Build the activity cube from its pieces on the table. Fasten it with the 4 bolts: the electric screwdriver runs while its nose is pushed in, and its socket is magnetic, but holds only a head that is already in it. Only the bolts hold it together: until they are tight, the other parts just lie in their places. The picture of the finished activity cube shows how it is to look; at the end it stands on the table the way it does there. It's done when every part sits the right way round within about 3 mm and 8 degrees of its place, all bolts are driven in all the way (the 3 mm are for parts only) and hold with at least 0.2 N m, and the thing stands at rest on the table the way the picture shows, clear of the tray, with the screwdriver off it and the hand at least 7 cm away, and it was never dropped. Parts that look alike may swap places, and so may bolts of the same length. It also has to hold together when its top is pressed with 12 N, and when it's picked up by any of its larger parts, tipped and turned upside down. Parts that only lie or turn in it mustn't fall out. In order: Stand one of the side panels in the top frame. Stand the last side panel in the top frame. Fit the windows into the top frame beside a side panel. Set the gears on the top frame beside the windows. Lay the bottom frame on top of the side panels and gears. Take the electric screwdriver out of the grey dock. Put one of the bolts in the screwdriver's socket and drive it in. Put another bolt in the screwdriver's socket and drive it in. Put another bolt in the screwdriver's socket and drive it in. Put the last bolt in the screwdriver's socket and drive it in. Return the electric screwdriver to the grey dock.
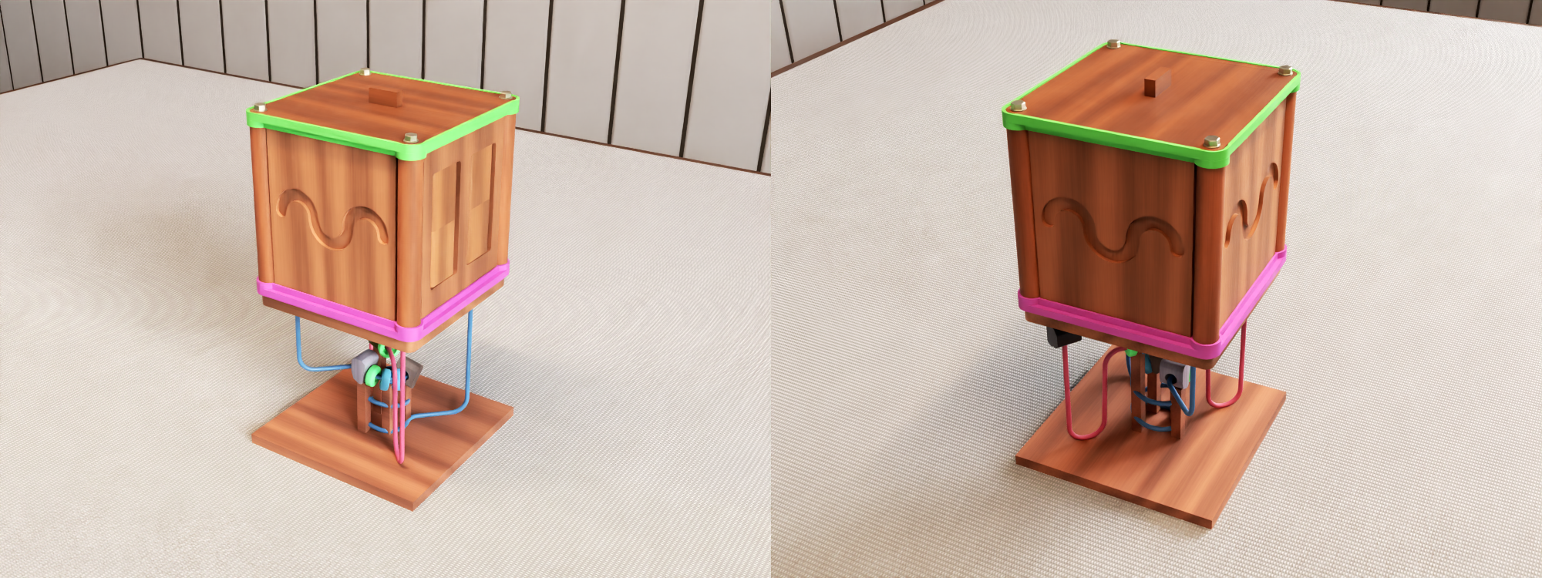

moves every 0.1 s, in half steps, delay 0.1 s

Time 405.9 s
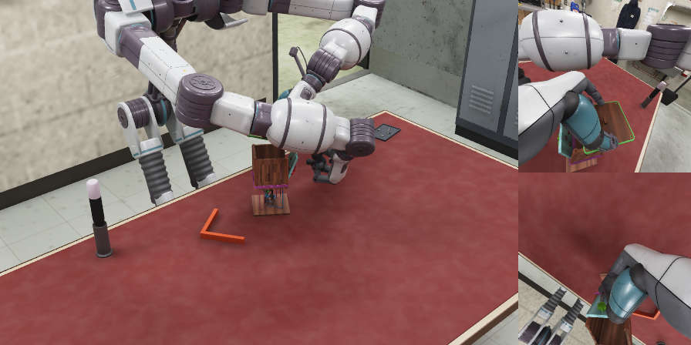C531 R534751694428523565520597488000t529553601i526559653m509555593e458683661 L502722696426567498495498600051t522491654i522395655m508445579e589676828

R491506501 L499528488
R496502501 L499514496
hold
hold
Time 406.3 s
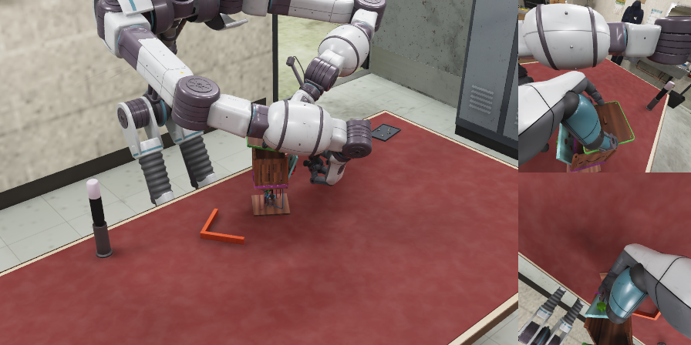C531 R532752694428523565520597488000t529553601i526559653m509555593e455684659 L501726693427568495492500600051t522491654i522395655m508445579e589678825

hold
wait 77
R497498500
R494498499
R489494498
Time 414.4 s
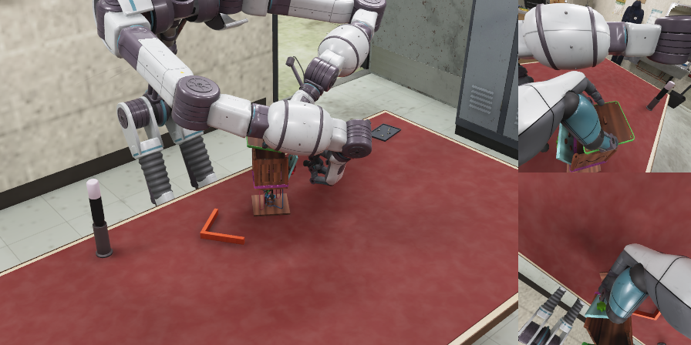C531 R532752694428523565520597488000t529553601i526559653m509555593e455684659 L501727693427568495492500600051t522491654i522395655m508445579e589678825

R483492497
R480490497
R485492496e487490489
R490494497502498499500
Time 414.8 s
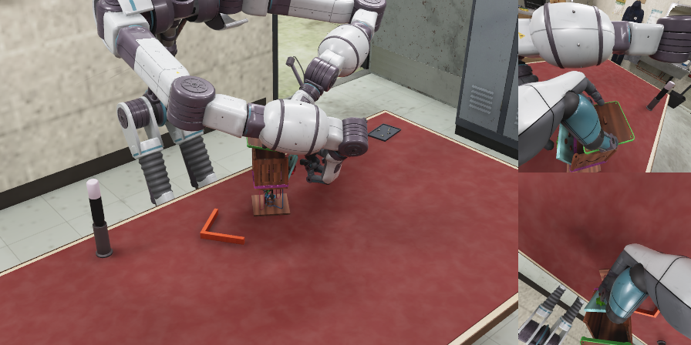C531 R529751694428523565520597488000t529553601i526559653m509555593e452683656 L501727693427568495492500600051t522491654i522395655m508445579e589678825

R492494499
R490496500
R492494499
R492494499
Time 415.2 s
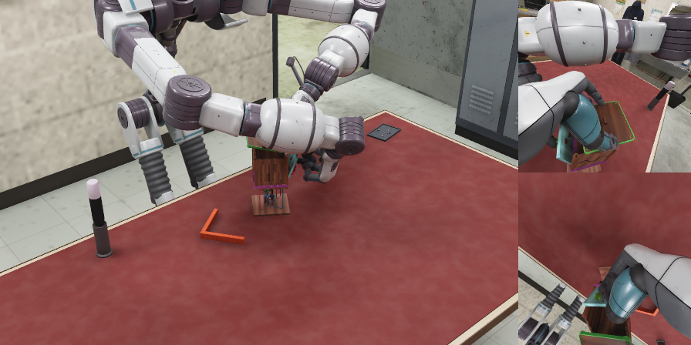C531 R527749693428523565521597489000t529553601i526559653m509555593e450682655 L501727693427568495492500600051t522491654i522395655m508445579e589677825

R493494500
R492494499
R490494500
R489494498
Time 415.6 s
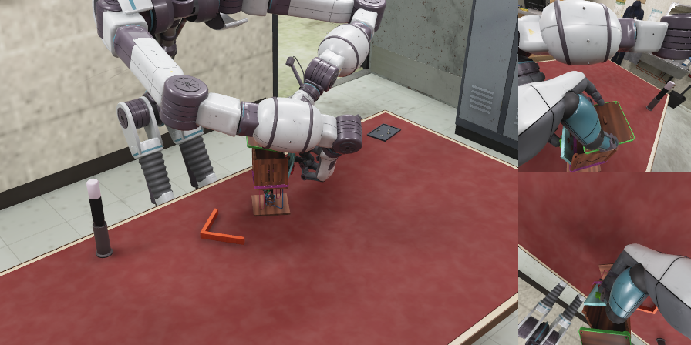C531 R525748693428523565521597489000t529553601i526559653m509555593e448681654 L501727693427568495492500600051t522491654i522395655m508445579e589677825

R489494498
R489494498
R490494500
R492496499
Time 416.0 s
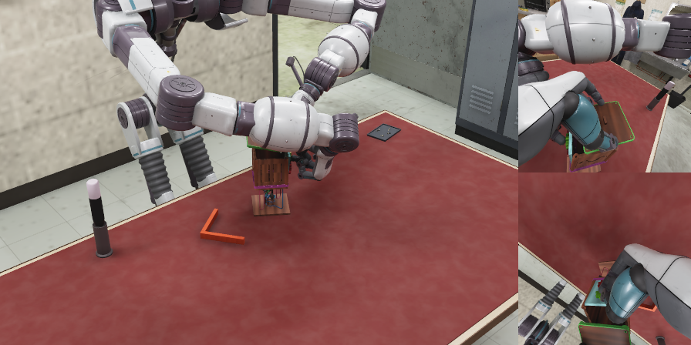C531 R522747693428523565521597489000t529553601i526559653m509555593e445680652 L501727693427568495492500600051t522491654i522395655m508445579e589677825

R493498500
R494500499
R494498499
hold
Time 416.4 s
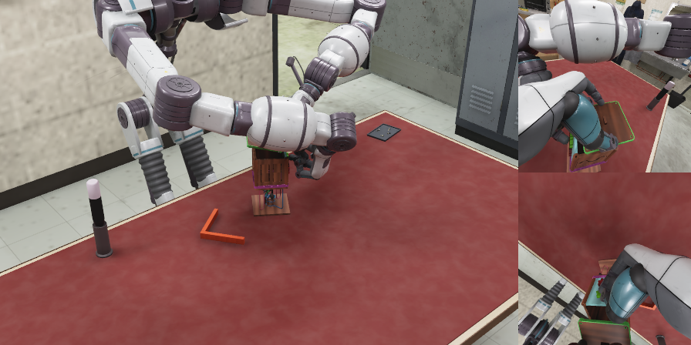C531 R521746693428523565521597489000t529553601i526559653m509555593e444680651 L501727693427568495492500600051t522491654i522395655m508445579e589677825

hold
hold
hold
hold
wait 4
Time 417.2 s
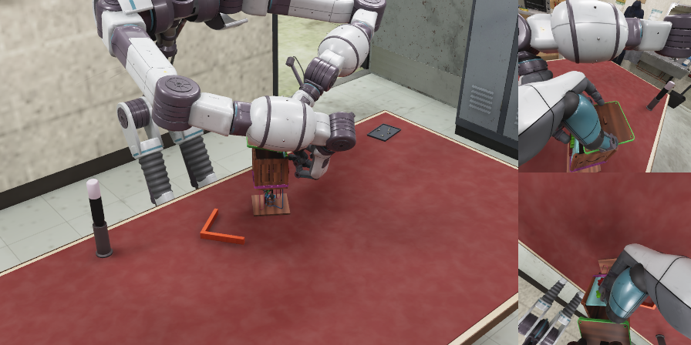C531 R520746693428523565521597489000t529553601i526559653m509555593e443680651 L501727693427568495492500600051t522491654i522395655m508445579e589677825

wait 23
R503500500
R506500501
R506500501
hold
hold
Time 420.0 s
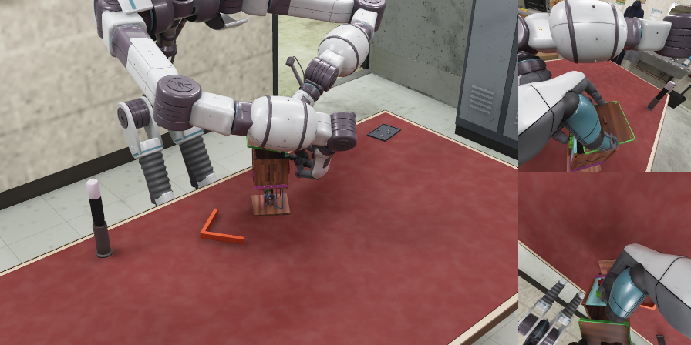C531 R521746693428523565521597489000t529553601i526559653m509555593e444680651 L501727693427568495492500600051t522491654i522395655m508445579e589677825

hold
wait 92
L501500502
L503500500
L507502500
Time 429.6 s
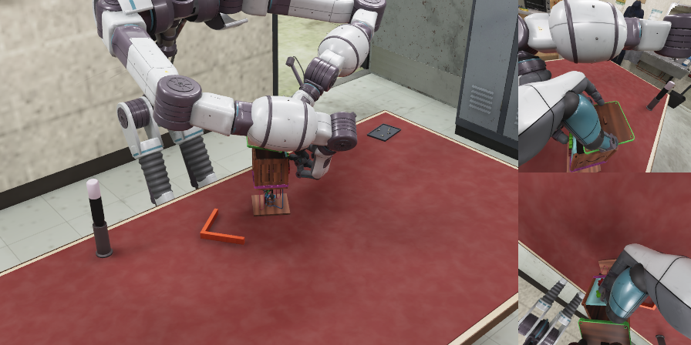C531 R521746693428523565521597489000t529553601i526559653m509555593e444680651 L501727693427568495492500600051t522491654i522395655m508445579e589677825

L511502502
L517506503500498500500
L521510502
L521512502
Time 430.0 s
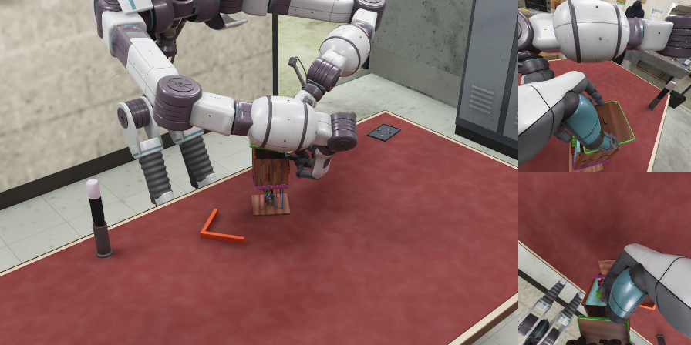C531 R521746693428523565521597489000t529553601i526559653m509555593e444680651 L504728693427568494492500600051t522491654i522395655m508445579e589678827

L516512501
L508512501
L504510502
L503506500
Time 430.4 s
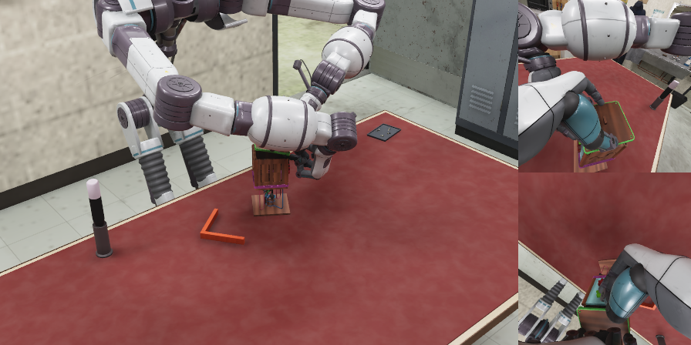C531 R521746693428523565521597489000t529553601i526559653m509555593e444680651 L507730694427568494492500600051t522491654i522395655m508445579e589679828

L500506500
L500508500
L500508500
L500506500
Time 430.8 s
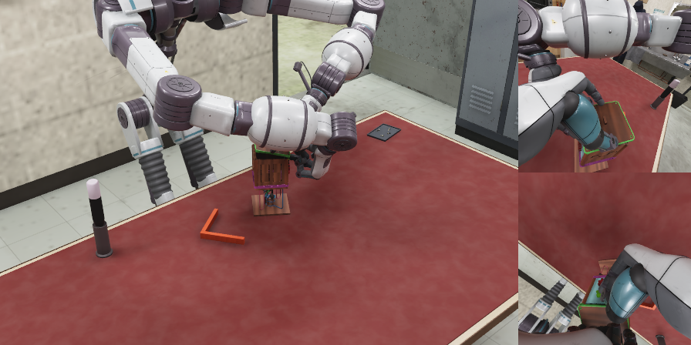C531 R521746693428523565521597489000t529553601i526559653m509555593e444680651 L507731694427568494491500600051t522491654i522395655m508445579e589680828

L498506501
hold
L497502500
L497502500
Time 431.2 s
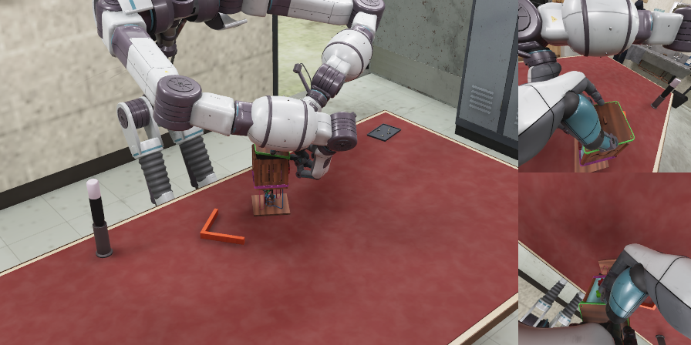C531 R521746693428523565521597489000t529553601i526559653m509555593e444680651 L507732694427568494491500600051t522491654i522395655m508445579e589680828

L497502500
L497502500
L497502500
L497502500
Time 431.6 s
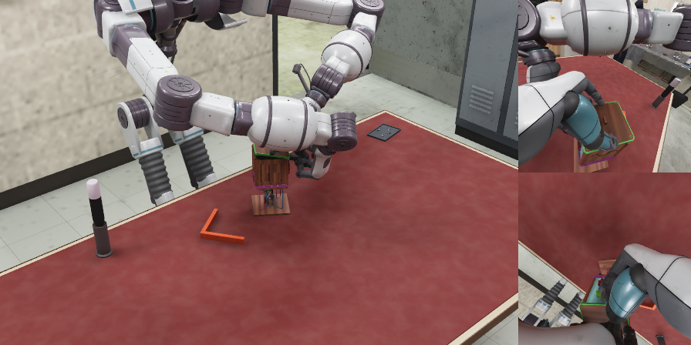C531 R521746693428523565521597489000t529553601i526559653m509555593e444680651 L507733694427568494491500600051t522491654i522395655m508445579e589681828

hold
hold
hold
hold
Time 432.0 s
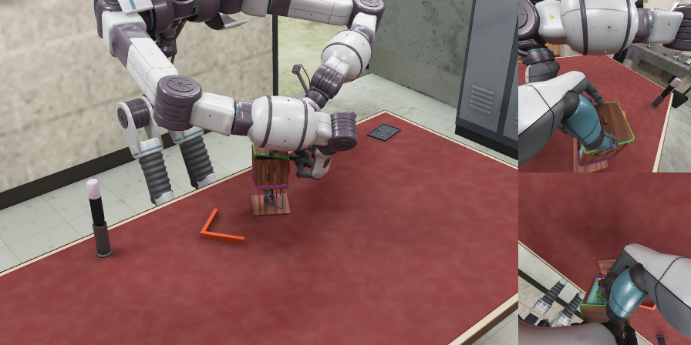C531 R521746693428523565521597489000t529553601i526559653m509555593e444680651 L506733694427568494491500600051t521491653i522395655m508445579e589681828

hold
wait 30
L497502500
L497504500501500494500
L496504501502500489500
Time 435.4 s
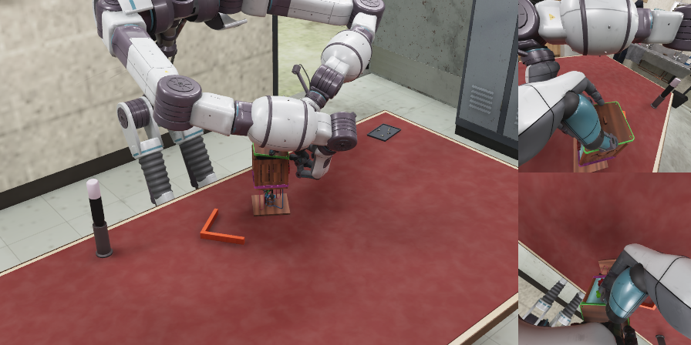C531 R521746693428523565521597489000t529553601i526559653m509555593e444680651 L506733694427568494491500600051t521491653i522395655m508445579e589681828

L494502499501500487500
L494504499501500487500e503482488
L496504501502500489500
L497502500502500489500
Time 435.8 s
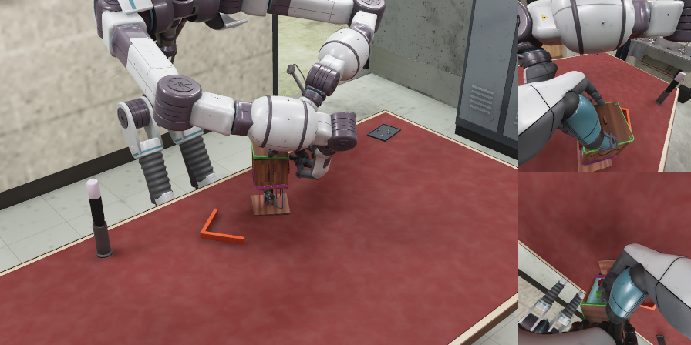C531 R521746693428523565521597489000t529553601i526559653m509555593e444680652 L505735694433574494491500600051t521491653i522395655m508445579e589678825

L496504501502500489500
L496504501502500489500
R500500500 L497504500501500492500
hold
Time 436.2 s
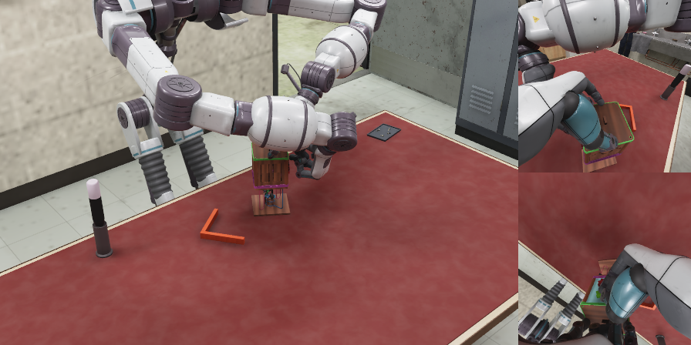C531 R521746693428523565521597489000t529553601i526559653m509555593e444680652 L505735694439579495491499600051t521491653i522395655m508445579e589676823

Ri500502501 Lt501482499i501519499
hold
hold
Li501519498
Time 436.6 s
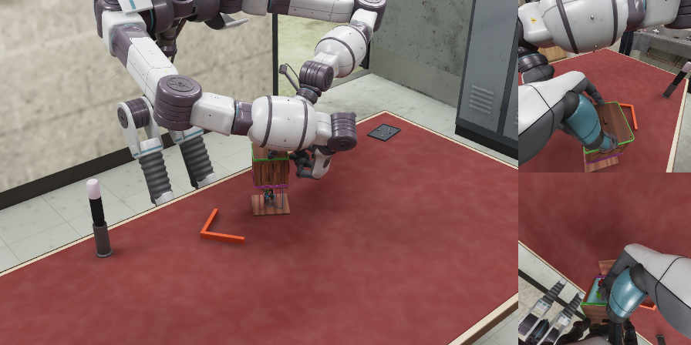C531 R521746693428523565521597489000t529554600i526558653m509555593e444680652 L505736694440580495491499600050t521491653i522396655m508445579e589676823

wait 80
L500500500t501486500i501514500m500500502
Lt500498501i500501501m500501507
Lt500509500i499489500m500501511
Lt500512499i499486499m500499509
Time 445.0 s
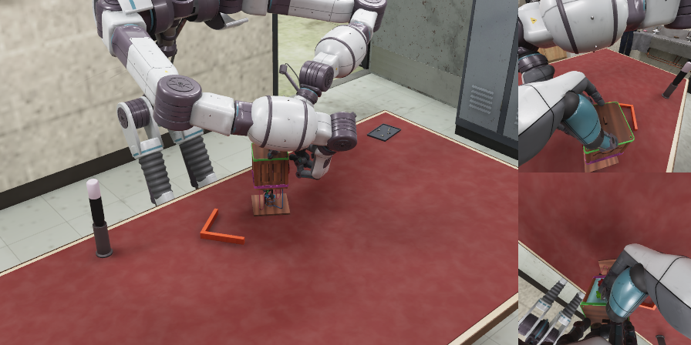C531 R521746693428523565521597489000t529555600i526559653m509555593e444680652 L505736694440580495491499600050t522491654i522396656m508445583e589676823

Lt500514499i499484499m500500507
Lt500507499i500490498m500500504
L500492500t500502500i500498500m500501503
L500484500t500499500i500502500
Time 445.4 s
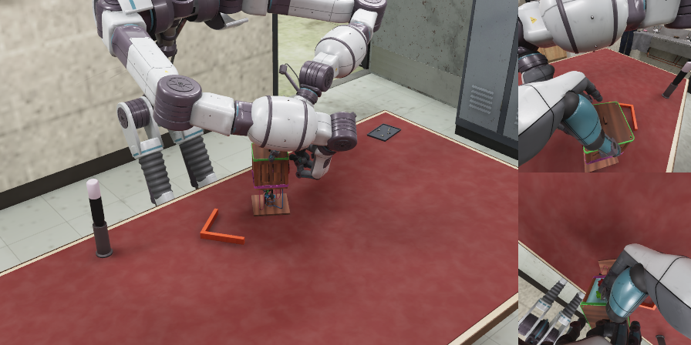C531 R521746693428523565521597489000t529555600i526559653m509555593e444680652 L505736694440580495491499600071t522504653i521379654m508446592e589676823

L500466500t500499500
L501450502
L519440516499500498500e504464526
L545440535
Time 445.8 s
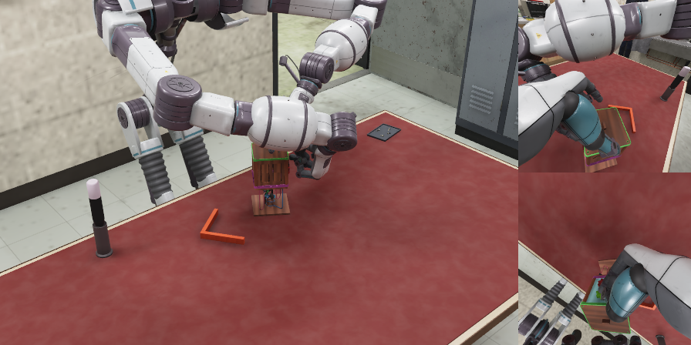C531 R521746693428523565521597489000t529555600i526559653m509555593e444680652 L505727694440580495491499600068t522502653i521382655m508446593e590674823

L566450551
L578464560
R507498503 L583478564
R516498501 L586482564e482484592
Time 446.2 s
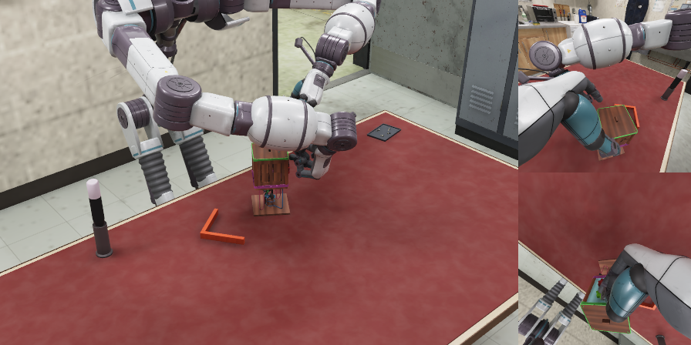C531 R521746693428523565521597489000t529555600i526559653m509555593e444680651 L520718705441581494491500600068t522502653i521382655m508446593e589667839

R533492501 L586486564
R550486504 L587486563
R540464508506504501500e532484517 L587488566
R511438509510510500500 L587488566
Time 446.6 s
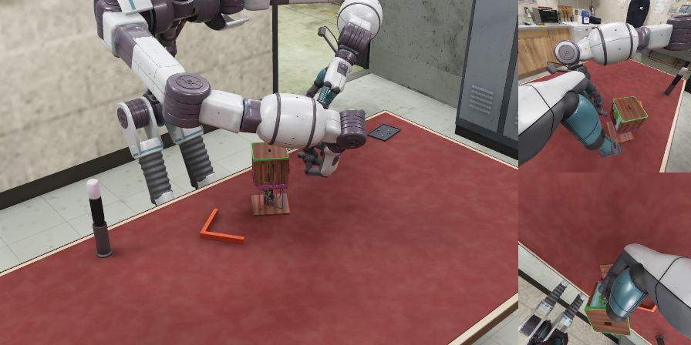C531 R529743694428523565521597489000t529555600i526559653m509555593e450680655 L537715718441580494491500600068t522502653i521382655m508446593e585665858

R478422504517516500500 L583488564
R454422498526520499500 L579486562
R443428496530524501500 L579490562
R442430498531526502500 L583490561
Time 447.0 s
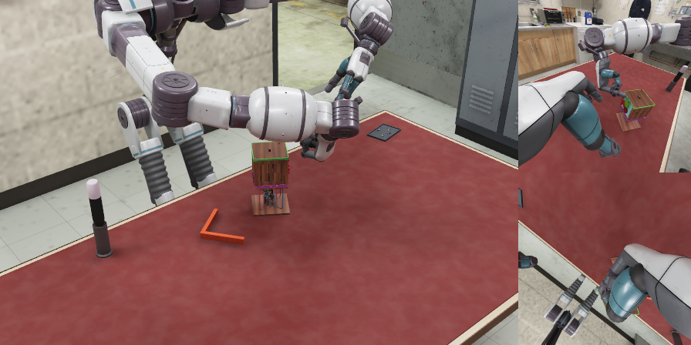C531 R524728695436513576521598501000t529555600i526559653m509555593e443677650 L555712731441580494491500600068t522502653i521382655m508446593e580663872

R440434499531528505500e396510461 L587492563
R437436498532528507500 L588492565
R434438498532526507500 L587492563
R433444499530526508500 L584494563
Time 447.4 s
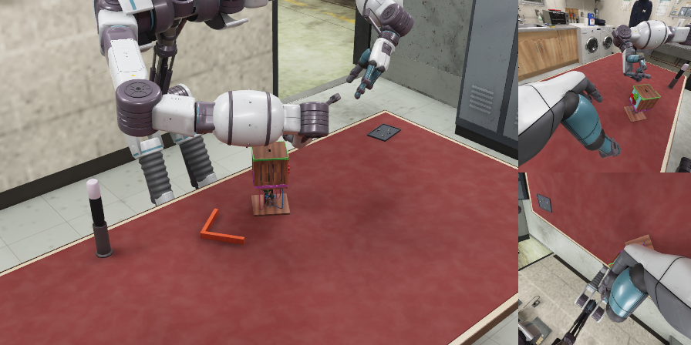C531 R511711696454492588521596519000t529555600i526559653m509555593e416680641 L576710746441580494491501600068t522502653i521382655m508446593e574660883

R433446496529526509500e390510481 L584494563
R435450495530526511500 L586496564
R433456496531526512500 L586496564
R433460496531526512500 L586494564
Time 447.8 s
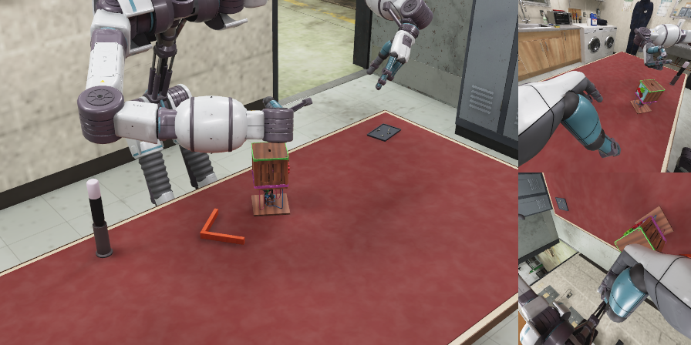C531 R500701696469475592520593532000t529555600i526559653m509555593e399681638 L592709758441580494491501600068t522502653i521382655m508446593e573660886

R433462496530526511500e384506502 L575494557
R430464496529526513500 L561498547
R430468496528526515500 L542500531
R431472493528524515500 L528500519
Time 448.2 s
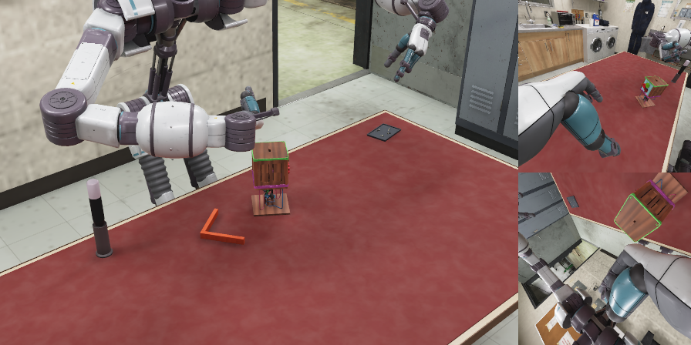C531 R487692696489454588520586547000t529555600i526559653m509555593e375683639 L607707769440580494491501600068t522503653i521382655m508446593e572659887

R433474492528524515500 L513500508
R434476493529524516500e388488529 L505500504
R432480495529524516500
R432482495529522516500 L500500500
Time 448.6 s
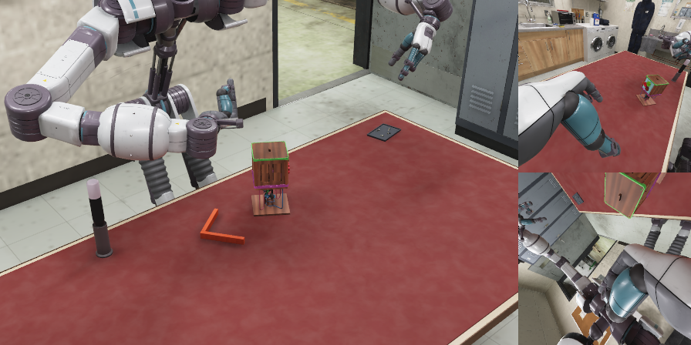C531 R474685694510438578521578560000t529555600i526559653m509555593e351682644 L609707771440580495491500600068t522503653i521382655m508446593e572659887

R432484495529522516500
R435486495527522517500
R435490492527522517500
R435490492526522516500
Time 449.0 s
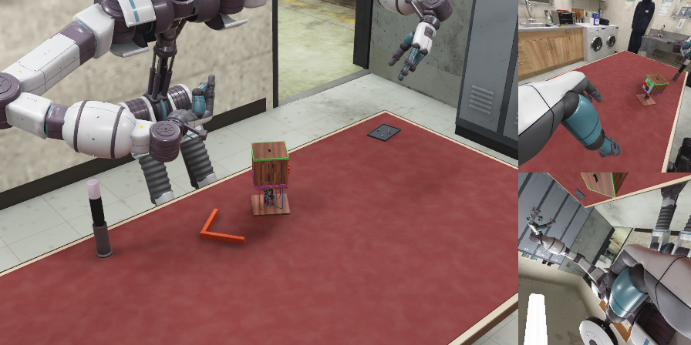C531 R461681692530426561523567571000t529555600i526559653m509555593e329677654 L609707771441580495491500600068t522502653i521382655m508446593e572659887

R434492493526520516500
R435496492527520517500
R435500492527520517500
R436502490527520517500
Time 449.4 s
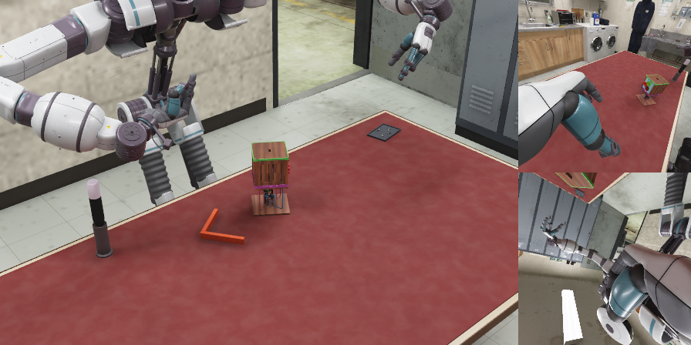C531 R448680690547421539527555579000t529555600i526559653m509555593e310669666 L609707771441580495491500600068t522503653i521382655m508446593e572659887

R436504490527520517500
R436508490527520517500
R436510490527520517500
R436514487527520517500e452446567
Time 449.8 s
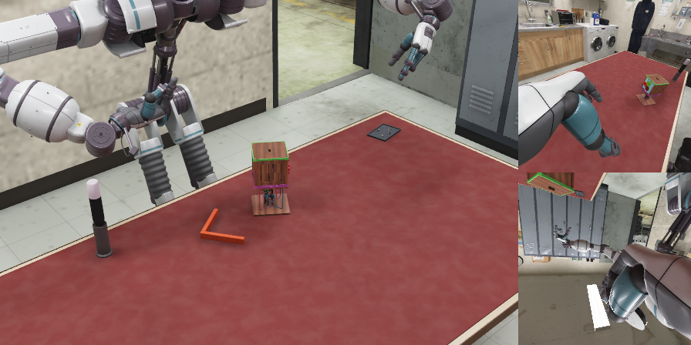C531 R435681687562423514533542584000t529555600i526559653m509555593e296656680 L609707771441580495491500600068t522502653i521382655m508446593e572659887

R438516486526520516500
R438520483526520516500
R438530483527518517500
R439530480527518517500
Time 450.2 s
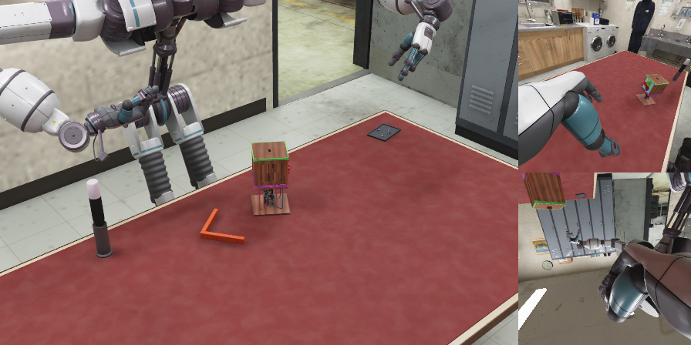C531 R422685683571431490542530586000t529555600i526559653m509555593e287644694 L609708771441580495491500600068t522502653i521382655m508446593e572658887

R439534480527520517500
R438538478527520517500
R436544477527520517500
R437550474527520517500
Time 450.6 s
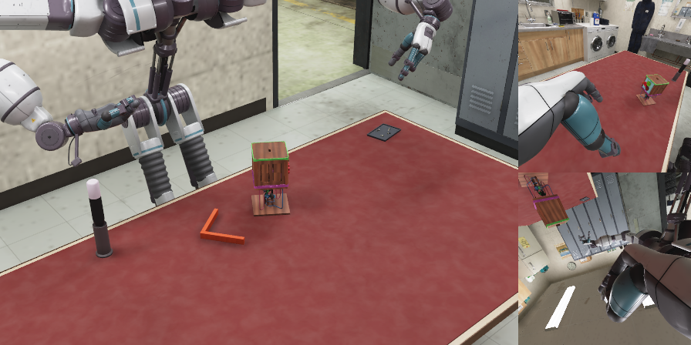C531 R408693677576445466551518584000t529555600i526559653m509555593e283633705 L609707771441580495491500600068t522503653i521382655m508446593e572658887

R437556471527520517500
R438564468527520517500
R439572467527520517500
R443578465526520516500
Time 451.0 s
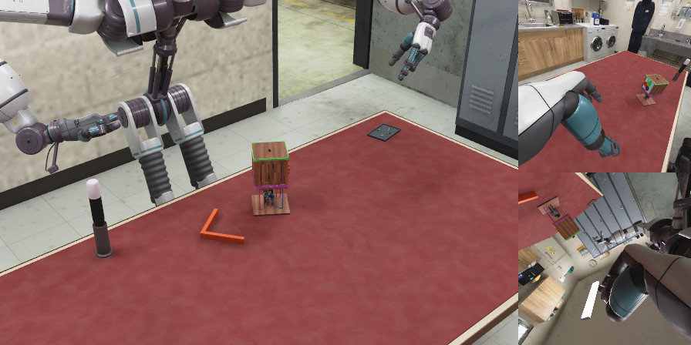C531 R395707671575463446561509579000t529555600i526559653m509555593e282627709 L609707771441580495491500600068t522502653i521382655m508446593e572658887

R448580461523518515500
R451582459523518515500
R455584458523516515500
R461586456522516514500
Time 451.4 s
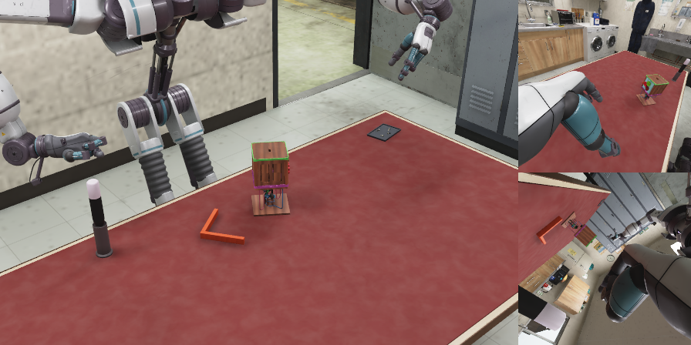C531 R383725662570482431570503571000t529555600i526559653m509555593e284628705 L609707771441580495491500600068t522502653i521382655m508446593e572658887

R466588456519516513500e507538473
R471590457518514512500
R479580461513510508500
R490566465506506505500
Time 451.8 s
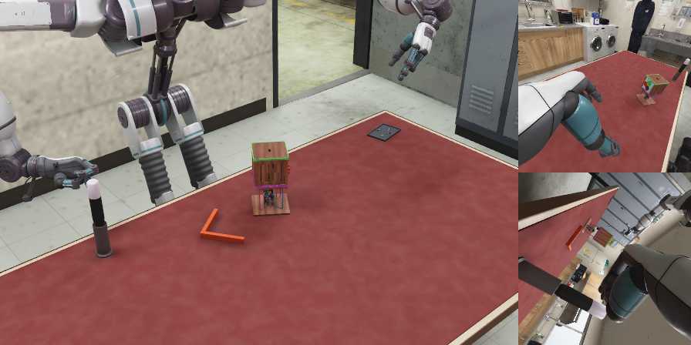C531 R376744652565497424576499565000t529555600i526559653m509555593e285636699 L609707771441580495491500600068t522503653i521382655m508446593e572659887

R499546471
R505528479
R506512488
hold
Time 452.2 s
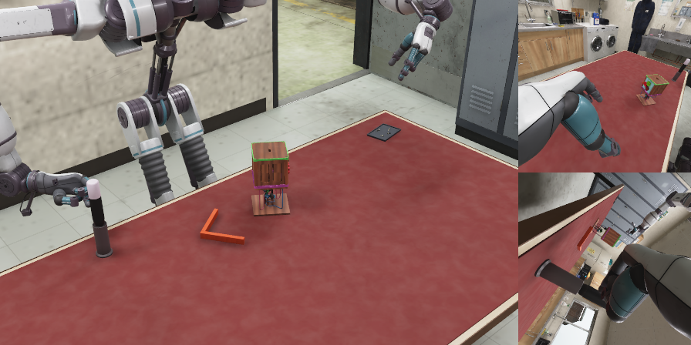C531 R376753647563499423577499563000t529555600i526559654m509555593e288644693 L609707770441580495491500600068t522503653i521382655m508446593e572659887

hold
hold
hold
hold
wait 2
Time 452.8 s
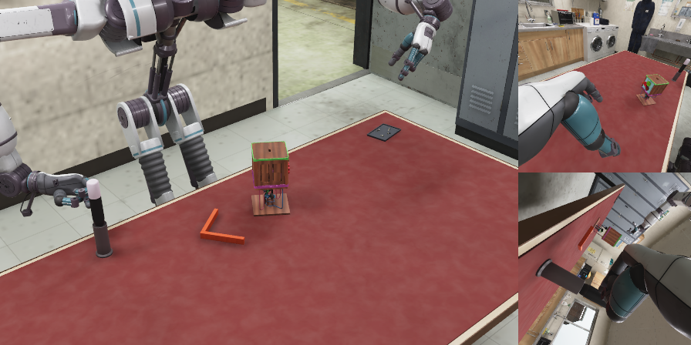C531 R376753647563499422578500563000t529555600i526559654m509555593e288644692 L609707771441580495491500600068t522502653i521382655m508446593e572659887

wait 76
Rt500501504i499507502m500500502
Rt498495527i499519505m499502519
Rt495471549i500544505m498517543
Rt491442547i500558500m497555556
Rt495442527i504550496m498571541
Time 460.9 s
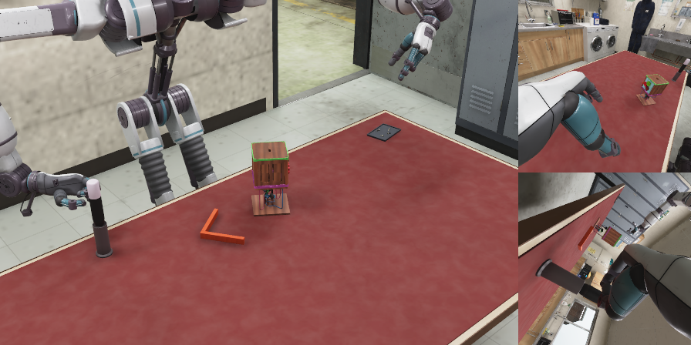C531 R376753647563499422578500563012t526542638i525587659m507561625e288644692 L609707771441580495491500600068t522503653i521382655m508446593e572659887

Rt498460505m499558518
Rt500481497i504515496m500525503
Rt500491498i502510497m500509500
hold
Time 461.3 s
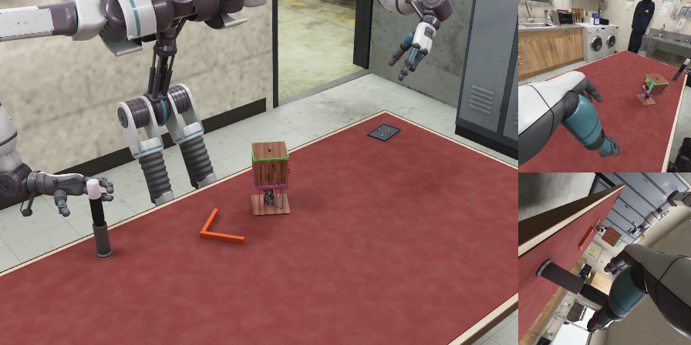C531 R376753647563499422578500563114t522490652i529622656m506627655e288644692 L609707771441580495491500600068t522503653i521382655m508446593e572659887

Rm500503499
hold
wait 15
Rt500505501i500501499m500498500
R503500498t499506501i500498500m500495500
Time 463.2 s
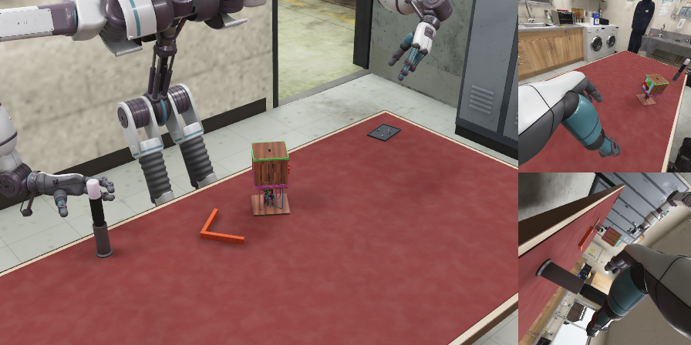C531 R376753647563499422578500563119t522487652i530626655m506630654e288644692 L609707771441580495491500600068t522503653i521382655m508446593e572659887

R507500493i500498500m500494500
R514500482t499503501i500504499m500499500
R523500471t500509502i500501500m500498501
R534500461t500516503i500497501m500496501
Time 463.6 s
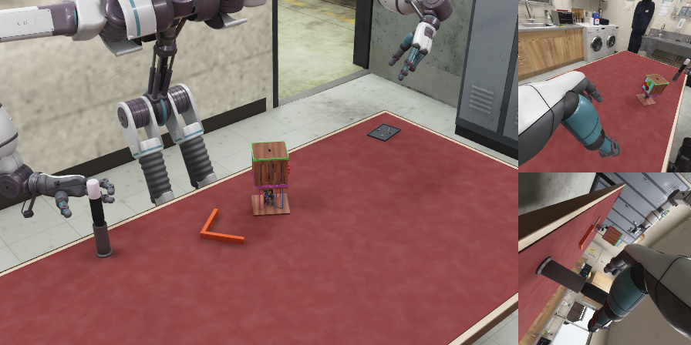C531 R378753644563499422578500563111t521493653i530621656m506626654e288645692 L609707771441580495491500600068t522502653i521382655m508446593e572659887

R539500452501500502500t501520502i500490502m500493501
R543498447t501517501i500491501
R543498447t500508500
R543500447t499481497i500510497m500504499
